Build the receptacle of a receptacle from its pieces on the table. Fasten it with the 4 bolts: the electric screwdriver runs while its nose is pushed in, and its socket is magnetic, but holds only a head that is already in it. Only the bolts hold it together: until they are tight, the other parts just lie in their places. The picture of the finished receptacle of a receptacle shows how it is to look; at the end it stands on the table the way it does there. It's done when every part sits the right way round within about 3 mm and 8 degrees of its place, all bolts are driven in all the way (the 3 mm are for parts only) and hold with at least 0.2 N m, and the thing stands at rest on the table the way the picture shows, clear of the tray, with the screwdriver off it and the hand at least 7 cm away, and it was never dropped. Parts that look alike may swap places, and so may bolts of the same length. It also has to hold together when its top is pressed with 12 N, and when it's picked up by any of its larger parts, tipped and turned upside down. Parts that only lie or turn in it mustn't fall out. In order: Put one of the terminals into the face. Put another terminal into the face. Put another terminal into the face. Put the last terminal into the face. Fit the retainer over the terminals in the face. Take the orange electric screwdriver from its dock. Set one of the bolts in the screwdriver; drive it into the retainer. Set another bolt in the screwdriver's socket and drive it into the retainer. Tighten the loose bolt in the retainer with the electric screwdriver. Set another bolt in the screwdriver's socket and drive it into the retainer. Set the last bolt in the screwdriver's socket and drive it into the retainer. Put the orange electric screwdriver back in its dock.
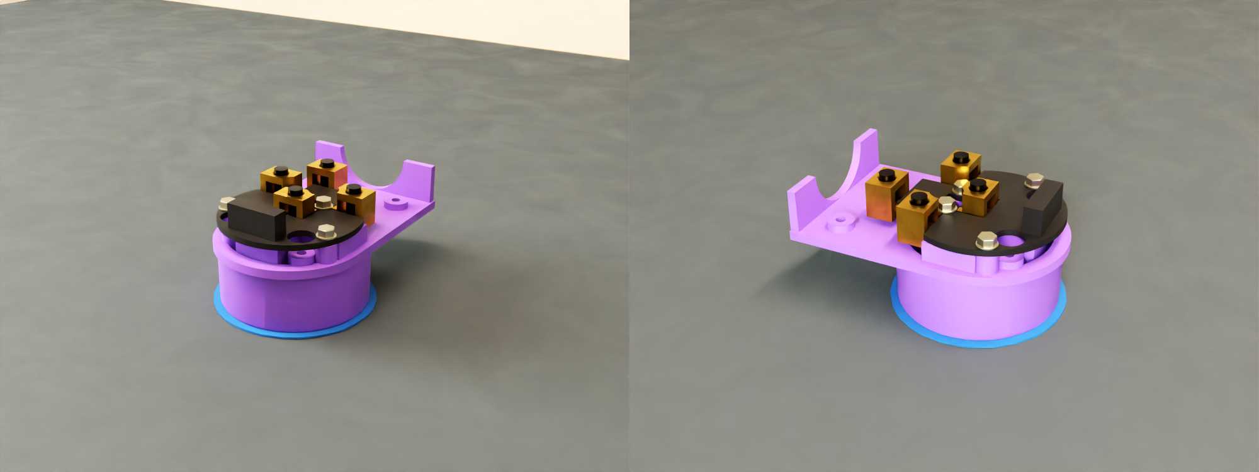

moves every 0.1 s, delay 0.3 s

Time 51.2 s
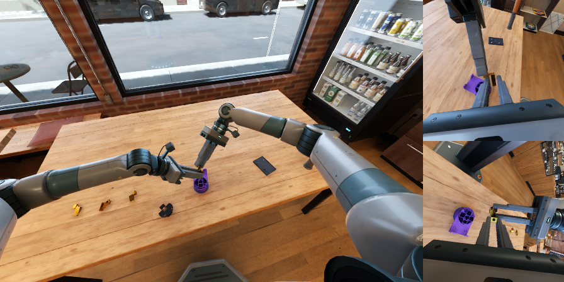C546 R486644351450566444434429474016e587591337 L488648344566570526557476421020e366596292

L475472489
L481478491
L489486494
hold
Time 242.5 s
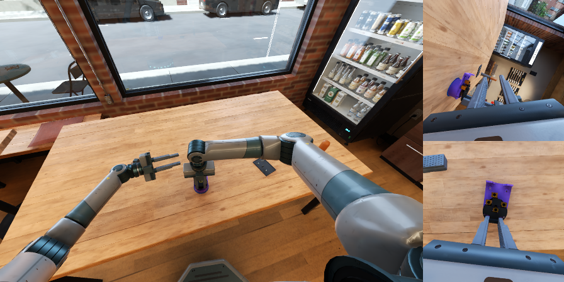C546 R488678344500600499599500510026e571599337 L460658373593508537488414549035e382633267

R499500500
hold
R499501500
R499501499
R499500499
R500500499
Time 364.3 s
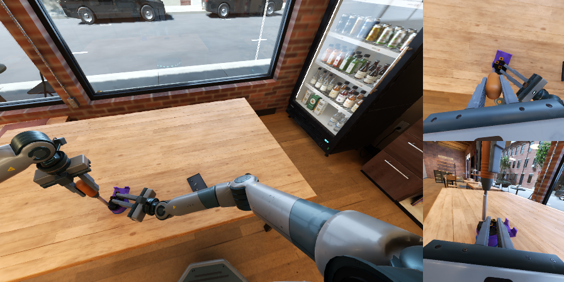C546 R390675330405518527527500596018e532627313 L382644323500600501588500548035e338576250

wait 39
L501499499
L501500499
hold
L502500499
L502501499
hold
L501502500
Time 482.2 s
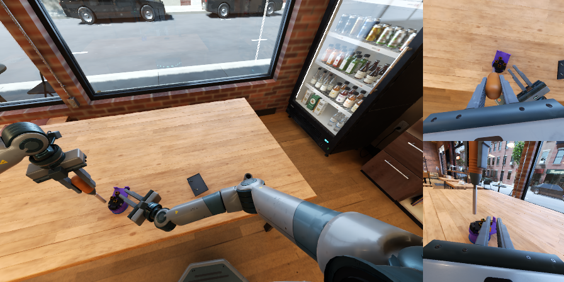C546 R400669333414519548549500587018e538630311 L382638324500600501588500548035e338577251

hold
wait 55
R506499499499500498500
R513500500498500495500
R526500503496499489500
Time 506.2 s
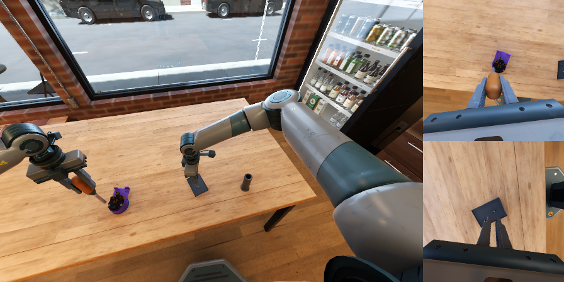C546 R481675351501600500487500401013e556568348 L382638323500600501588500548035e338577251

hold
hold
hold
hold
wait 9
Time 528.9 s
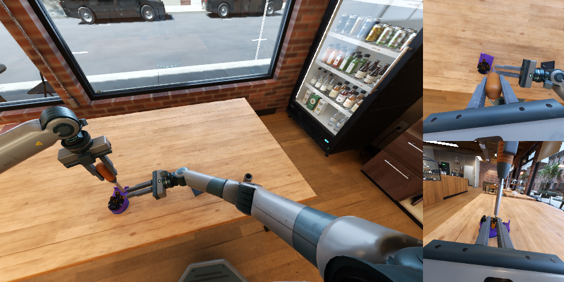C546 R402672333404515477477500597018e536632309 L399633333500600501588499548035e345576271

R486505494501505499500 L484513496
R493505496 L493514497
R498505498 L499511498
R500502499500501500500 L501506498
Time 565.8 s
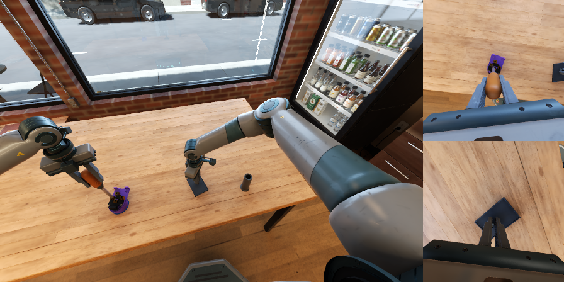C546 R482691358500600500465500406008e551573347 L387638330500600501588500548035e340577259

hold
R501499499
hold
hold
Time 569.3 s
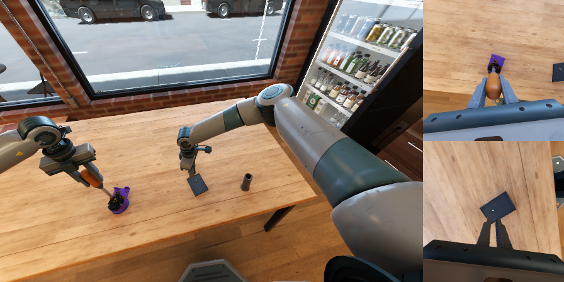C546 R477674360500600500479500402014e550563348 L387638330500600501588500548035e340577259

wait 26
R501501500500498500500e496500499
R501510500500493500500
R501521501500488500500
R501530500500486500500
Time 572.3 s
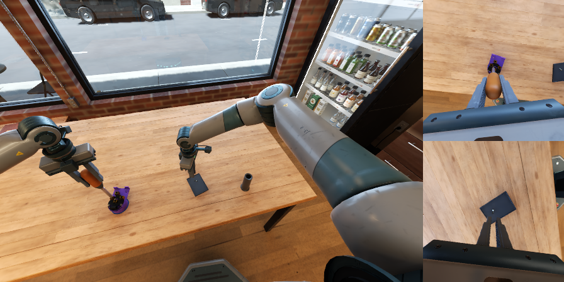C546 R477674360500600500479500402014e549563348 L387638330500600501588500548035e340577259

R502533501501487500500
R501530501
R501526500
R501519499
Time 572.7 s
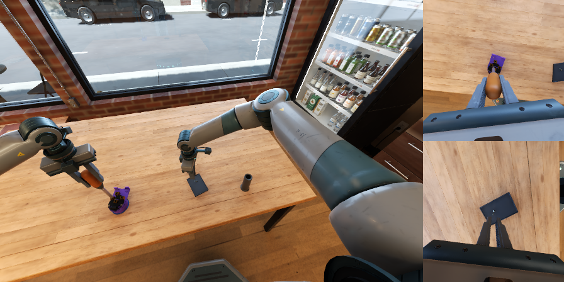C546 R477681360500600499489499401014e548568348 L387638330500600501588500548035e340578259

R501514499e494510497
R501509499
R501505499
hold
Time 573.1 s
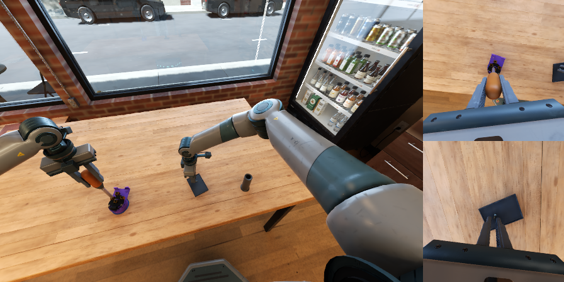C546 R477690360501600500496500400014e546575346 L387638330500600501588500548035e340578258

R501500499500499500487
hold
hold
hold
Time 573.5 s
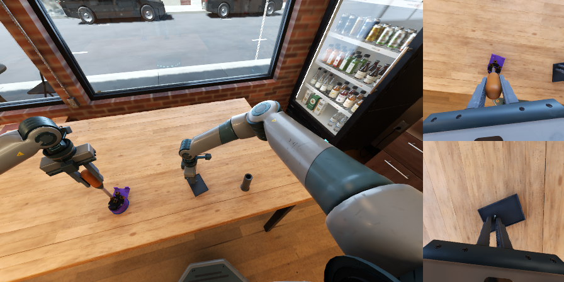C546 R477692360500600500496500400014e545575346 L387638330500600501588500548035e340577259

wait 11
L502498499
R502496499 L507496501
R502491499500501500500 L514493503
R501481499500502501500 L528489507
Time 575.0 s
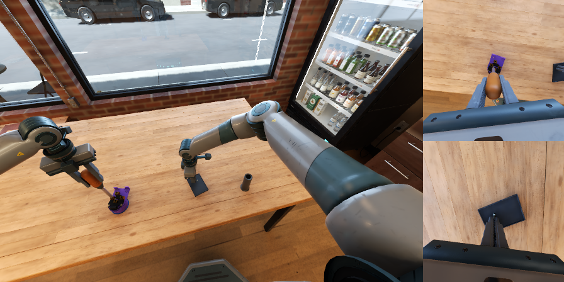C546 R477692360500600500497500400003e545575346 L387638330500600501588500548035e340577259

R499473499499504502500 L541485510
R493471496497510505500 L552483512
R486473494495518509500 L556482513e522504548
R477480489491528513500e515501501 L551483512e520498544
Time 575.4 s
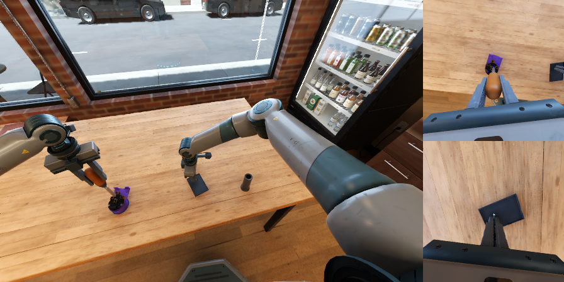C546 R477689360500600500495500400003e546574346 L392636331500600501588500548035e342578261

R470486487488537517500 L541486510e516491537
R465491485484542518500 L526490505
R463493485481545519500 L514494502
R462492485478545518500
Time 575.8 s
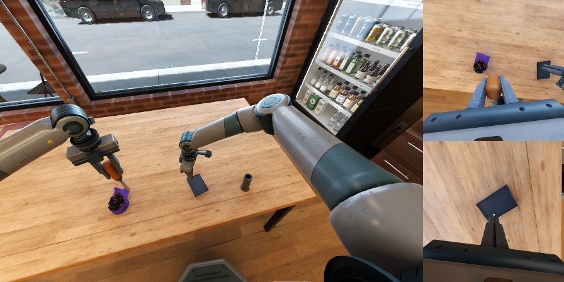C546 R471681358490599495475493404003e550570347 L408632335499600501588500548035e348581275

R462493484475544517500e517533492
R461493484472543516500
R462493485469541515500
R462494485466539514500
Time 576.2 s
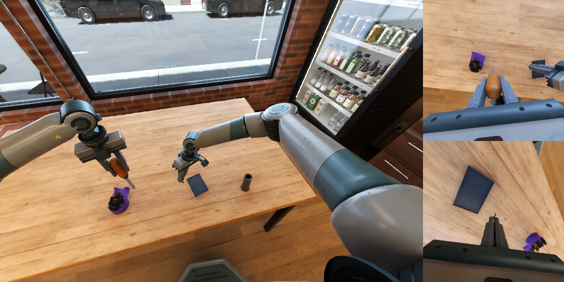C546 R459679354465593486436466431003e556577346 L413630336500600501588500548035e351579281

R462494485464537514500
R463494484462535513500e500547478
R463493485460533512500
R463493485457531511500
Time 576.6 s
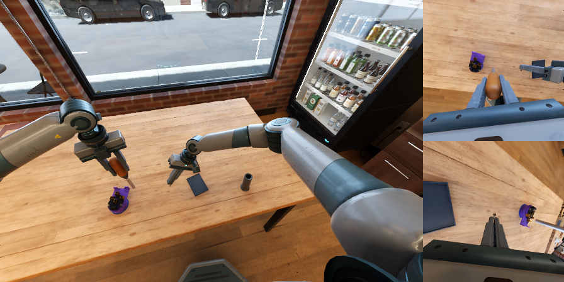C546 R446677349442579478423439482003e560588342 L413630336500600501588500548035e351579281

R462493485455528510500
R463494484454525509500
R463493484453522509500
R463493484452519508500
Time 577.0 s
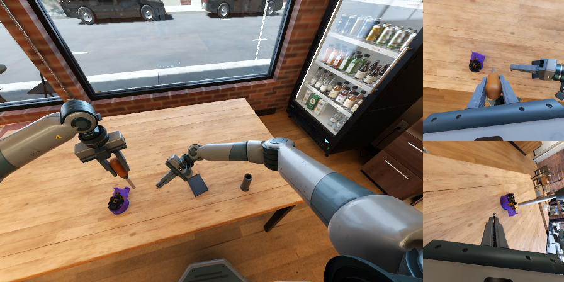C546 R433676345424558471436435540003e559604335 L413630336500600501588500548035e351579281

R464493486451516508500
R468494487456512507500
R474495489463509506500e457525466
R482496492475505504500
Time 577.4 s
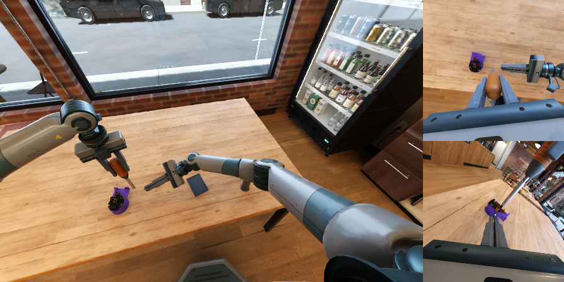C546 R421674340411533467456463582003e552619324 L413630336500600501588500548035e351579281

R489498494485503502500
R495498497
R499499498497501500500
hold
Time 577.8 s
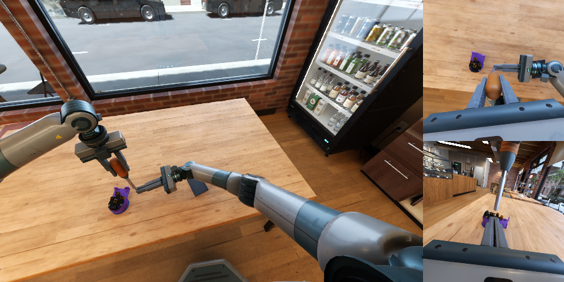C546 R412673337407513467466496594003e539628314 L413630337500600501588500548035e351579281

hold
hold
hold
hold
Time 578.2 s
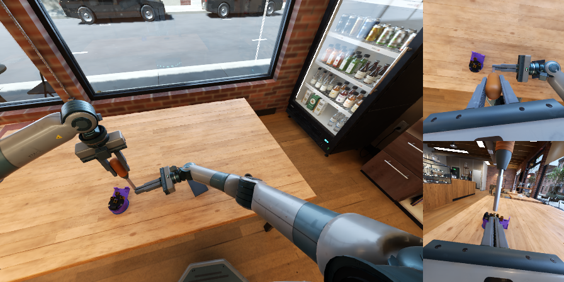C546 R411673337406511467467500594003e536629312 L413630337500600501588500548035e351579281

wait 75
L500499499
L498502499
L498505499
L499508498
L500509498
L501510499
L501510499
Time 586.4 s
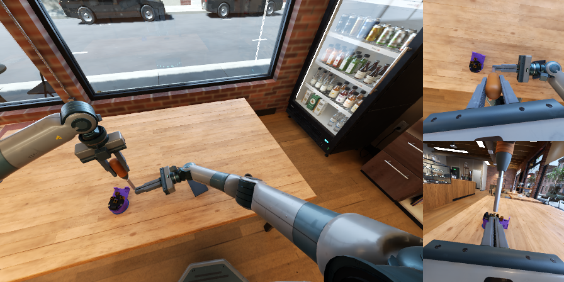C546 R411673337406511467467500594003e536629312 L412631337500600501588500548035e351579281

L501509499
L501506499
L501502499
hold
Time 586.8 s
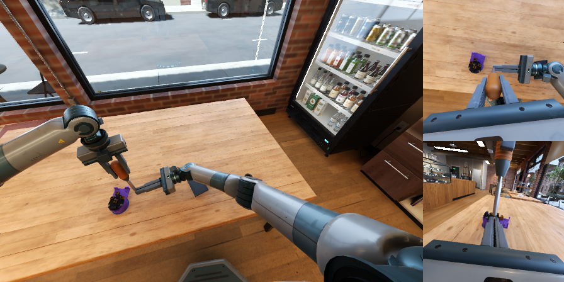C546 R411674337406512467467500594003e536629312 L412635337500600500588500548035e351581280

hold
L501502499
hold
hold
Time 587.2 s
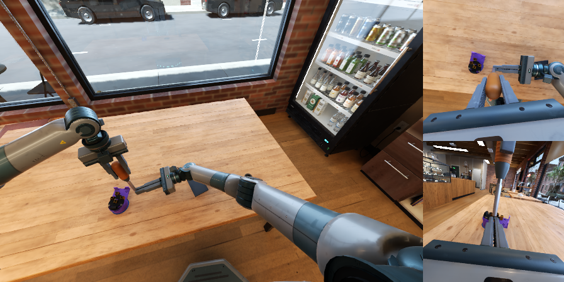C546 R411674337406513467467500594003e536629312 L412635337500600500588500548035e351581280

L501502499
hold
hold
L502502499
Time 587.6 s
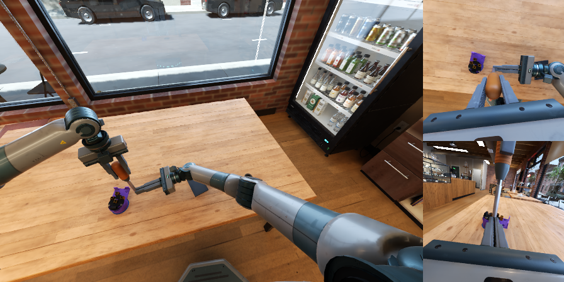C546 R411674337406512467467500594003e536629312 L412636337500600500588500548035e351581280

hold
hold
hold
L501502498
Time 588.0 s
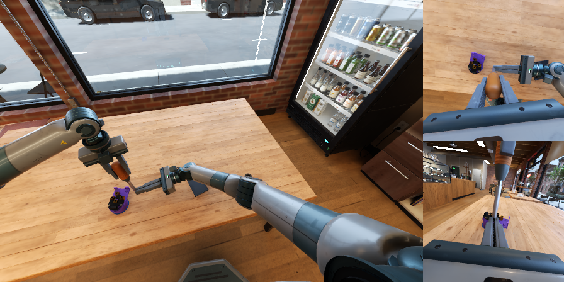C546 R411673337406512467467500594003e536629312 L412636337500600500588500548035e351581280

hold
R501496498
hold
hold
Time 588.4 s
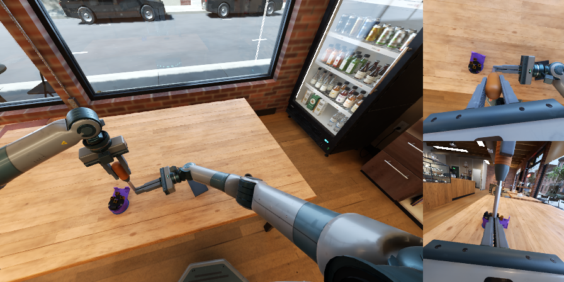C546 R411674337406512467467500594003e536629312 L412636337500600500588500548035e351582280

hold
hold
L502501499
hold
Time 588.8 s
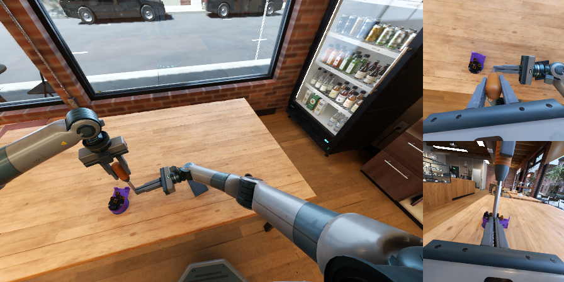C546 R411674337406512467467500594004e537629312 L412636336500600500588500548035e351582280

hold
R501497498500499501514
hold
hold
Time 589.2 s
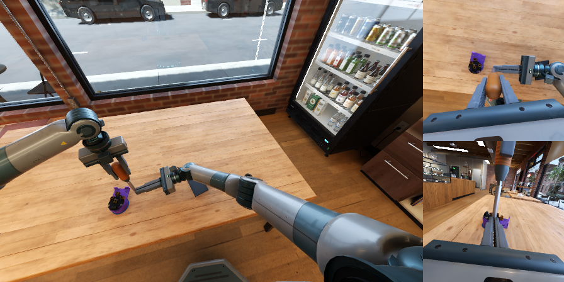C546 R411673337406513467467500594003e537629312 L412636336499600500588500548035e351582280

R502499499500500501500
hold
L502496499
L502495499
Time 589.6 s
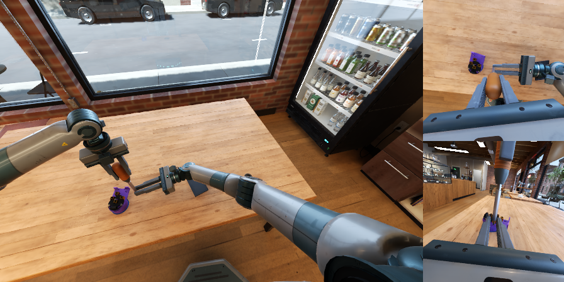C546 R411673337406512467466500594017e536628313 L412637336500600501588500548035e351582279

L501493499
R501499499 L501490499
R500499498 L500486498
R498499497500501500500 L497485497
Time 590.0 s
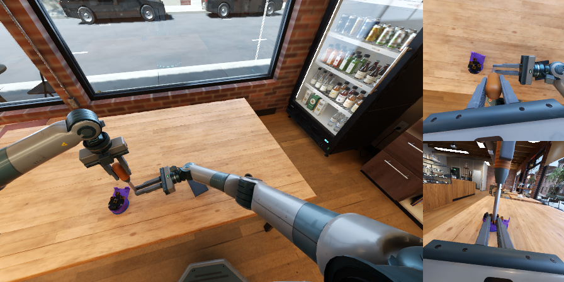C546 R411673337406511467467500594017e536629312 L412637336500600501588500548035e351582279

R493498493500502499500 L489488495
R487498488501504499500 L479494493
R482496484501505498500 L470500490
R479497482501506498500 L464505488
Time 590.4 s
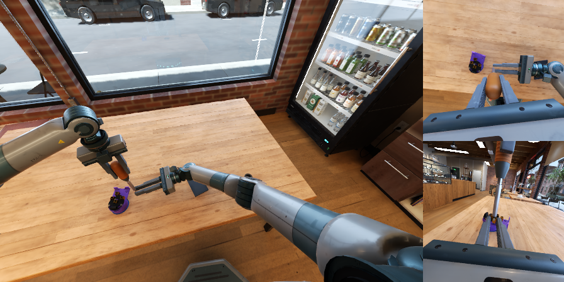C546 R411673337406511467467500594017e536629312 L412634336500600501588500548035e350580280

R477496481501507498500 L461507487
R477498480501507498500 L464509487
R477497479501507499500 L470510489
R477497480501507499500 L478512491
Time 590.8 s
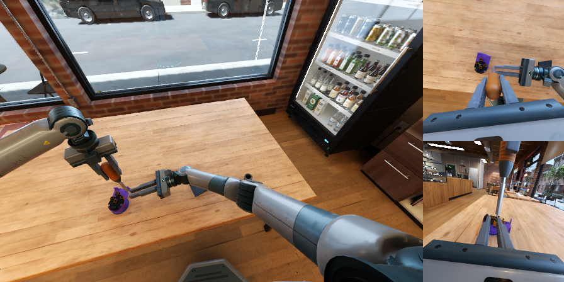C546 R406673333405513472472500596017e537631310 L403634334500600500588500548035e346578272

R477498479501507498500 L488514495
R477499479500507498500 L495514497500500501500
R478499480500507498500 L500511499
R482501483500506499500 L501505500
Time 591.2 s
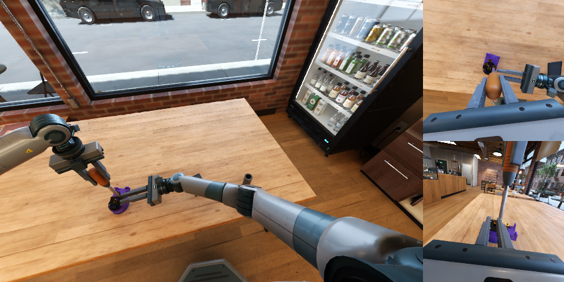C546 R398672327403515479479499598017e536633307 L392638331500600501588500548035e341576263

R488503488501504499500
R494505492 L501499499
R498505496
R500503499500501500500
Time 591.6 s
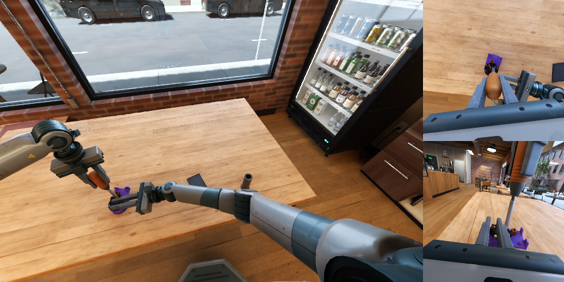C546 R390673321402517487487500599017e533635303 L391642330500600501588500548035e341577262

hold
hold
hold
hold
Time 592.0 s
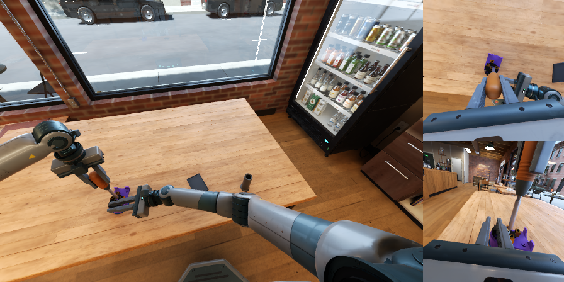C546 R388674319402518489488499599017e531636301 L391642331499600501588500548035e341577262

hold
hold
hold
hold
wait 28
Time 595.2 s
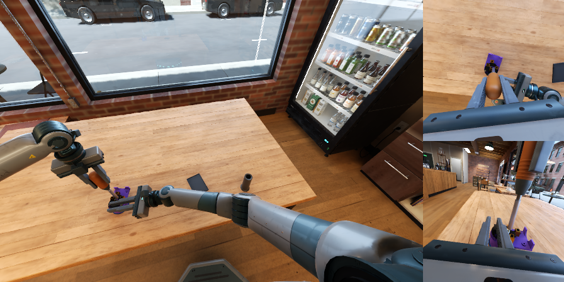C546 R388675319402518489489499599017e531636301 L391642331499600501588500548035e341577262

hold
hold
hold
hold
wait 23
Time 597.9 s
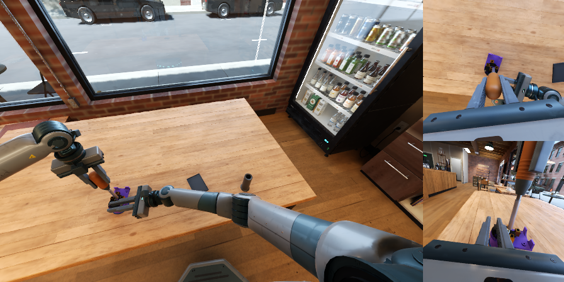C546 R388675319402518489489499599017e531636301 L391642331499600501588500548035e341577262

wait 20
L502499500
hold
L501500500
L501500499
L501500499
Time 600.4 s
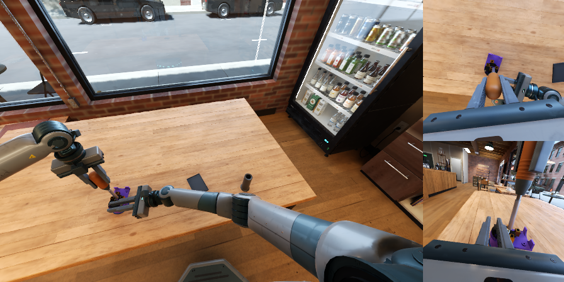C546 R388675319402518489489499599017e531636301 L391642331499600501588500548035e341577262

L502500499
hold
L502499499
L501499499
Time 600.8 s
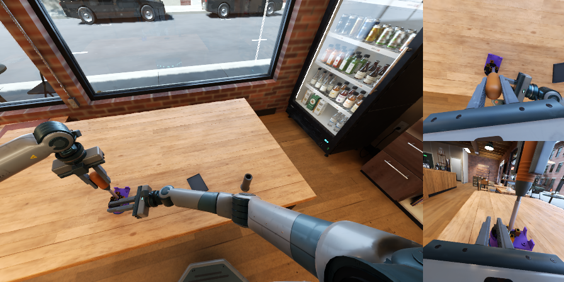C546 R388675319402518489489499599017e531636301 L391643331500600500588500548035e342577262

L501499499
L501500499
hold
hold
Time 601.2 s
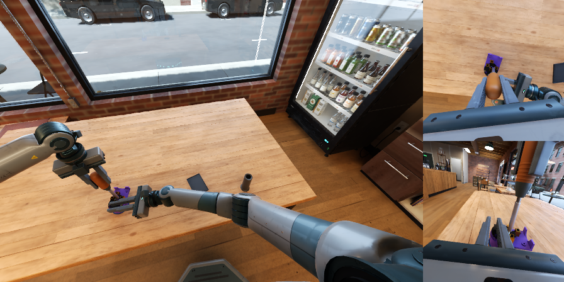C546 R388675319402518489489499599017e531636301 L391644331499600500588500548035e342578262

L502499499
L502500499
hold
L501500500
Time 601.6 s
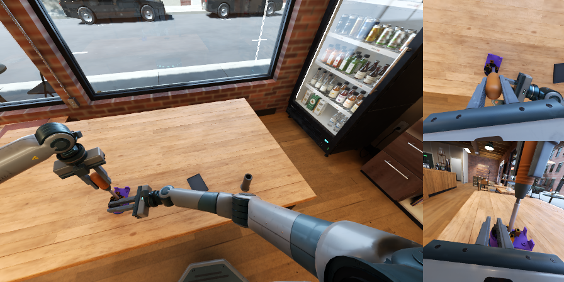C546 R388675319402518489489499599017e531636301 L391644331499600500588500548035e342578262

L501500500
hold
hold
L501499500
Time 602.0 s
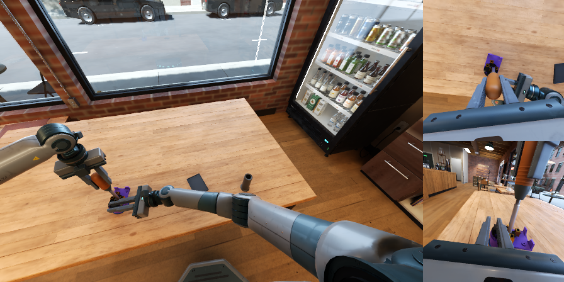C546 R388675319402518489489499599017e531636301 L391645331499600500588500548035e342578262

L501499499
L501500499
L501500499501500500500
hold
L501498499
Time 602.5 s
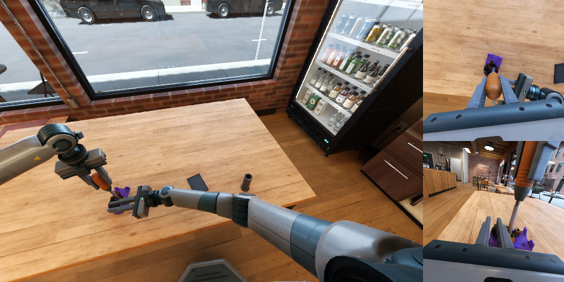C546 R388675319402518489489499599017e531636301 L391646331499600500588500548035e342578262

hold
hold
hold
hold
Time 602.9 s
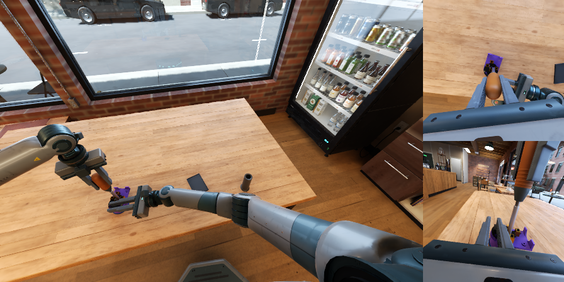C546 R388675319402518489489499599017e531636301 L391646331500600500588500548035e342578262

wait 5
L502500500
L502501500
L502503500
hold
L501503499
hold
L501502499
